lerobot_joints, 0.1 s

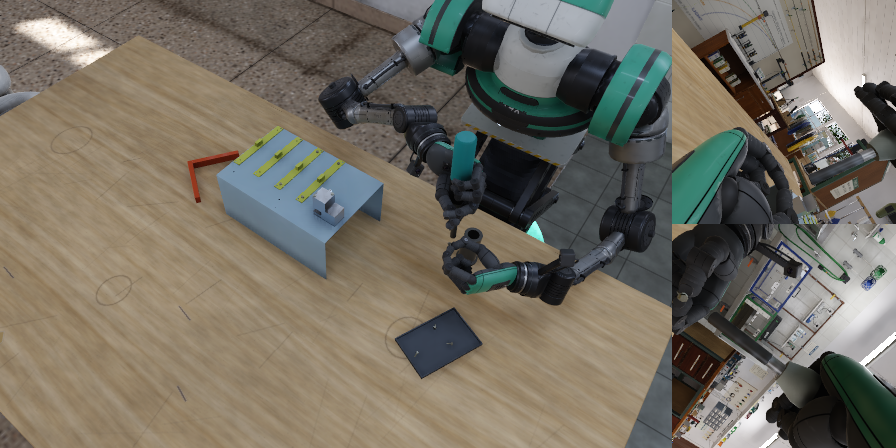R joints 74 28 -48 111 53 -37 -74, 597 79 331, 94 34 -4, -34 94 -3, 0, tips 15 51 120, 23 45 124, 5 36 118, -10 39 72, -22 38 69. L joints 24 23 -9 106 107 -43 28, 545 62 193, -11 -97 22, -99 11 0, 0, tips 18 -38 106, 19 -52 108, 6 -43 68, -10 -42 61, -21 -40 55. Torso joints 157. Base. Camera 1146 260 1013, -50 -38 -78, -60 80 -1
{"right_j1.pos": 74.2, "right_j2.pos": 27.6, "right_j3.pos": -48.3, "right_j4.pos": 111.3, "right_j5.pos": 52.5, "right_j6.pos": -36.9, "right_j7.pos": -73.6, "right_grip.pos": 0, "right_thumb_x.pos": 15.3, "right_thumb_y.pos": 50.9, "right_thumb_z.pos": 119.8, "right_index_x.pos": 23.3, "right_index_y.pos": 44.6, "right_index_z.pos": 123.6, "right_middle_x.pos": 4.7, "right_middle_y.pos": 36.4, "right_middle_z.pos": 118.1, "right_ring_x.pos": -9.6, "right_ring_y.pos": 39.1, "right_ring_z.pos": 71.8, "right_little_x.pos": -22.0, "right_little_y.pos": 37.5, "right_little_z.pos": 69.0, "left_j1.pos": 23.5, "left_j2.pos": 22.6, "left_j3.pos": -8.7, "left_j4.pos": 106.5, "left_j5.pos": 107.4, "left_j6.pos": -43.1, "left_j7.pos": 28.1, "left_grip.pos": 0, "left_thumb_x.pos": 17.8, "left_thumb_y.pos": -38.4, "left_thumb_z.pos": 106.0, "left_index_x.pos": 19.1, "left_index_y.pos": -51.8, "left_index_z.pos": 107.7, "left_middle_x.pos": 6.3, "left_middle_y.pos": -43.5, "left_middle_z.pos": 68.3, "left_ring_x.pos": -9.9, "left_ring_y.pos": -41.5, "left_ring_z.pos": 61.1, "left_little_x.pos": -21.0, "left_little_y.pos": -39.8, "left_little_z.pos": 55.3, "t1.pos": 156.8, "forward.pos": 0.0, "left.pos": 0.0, "turn_left.pos": 0.0}

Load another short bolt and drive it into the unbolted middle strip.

{"right_j1.pos": 75.0, "right_j2.pos": 22.7, "right_j3.pos": -46.6, "right_j4.pos": 112.4, "right_j5.pos": 41.5, "right_j6.pos": -45.3, "right_j7.pos": -62.8, "right_grip.pos": 0, "right_thumb_x.pos": 29.4, "right_thumb_y.pos": 75.4, "right_thumb_z.pos": 104.1, "right_index_x.pos": 14.1, "right_index_y.pos": 21.0, "right_index_z.pos": 108.7, "right_middle_x.pos": 3.9, "right_middle_y.pos": 31.6, "right_middle_z.pos": 114.3, "right_ring_x.pos": -9.6, "right_ring_y.pos": 40.2, "right_ring_z.pos": 65.6, "right_little_x.pos": -20.5, "right_little_y.pos": 39.2, "right_little_z.pos": 59.7, "left_j1.pos": 23.5, "left_j2.pos": 22.7, "left_j3.pos": -8.5, "left_j4.pos": 106.6, "left_j5.pos": 107.5, "left_j6.pos": -43.2, "left_j7.pos": 28.2, "left_grip.pos": 0, "left_thumb_x.pos": 17.9, "left_thumb_y.pos": -41.1, "left_thumb_z.pos": 104.3, "left_index_x.pos": 19.1, "left_index_y.pos": -49.6, "left_index_z.pos": 105.9, "left_middle_x.pos": 6.1, "left_middle_y.pos": -43.9, "left_middle_z.pos": 67.8, "left_ring_x.pos": -9.9, "left_ring_y.pos": -41.6, "left_ring_z.pos": 61.1, "left_little_x.pos": -20.6, "left_little_y.pos": -39.8, "left_little_z.pos": 55.4, "t1.pos": 156.9, "forward.pos": 0.0, "left.pos": -0.1, "turn_left.pos": 0.0}
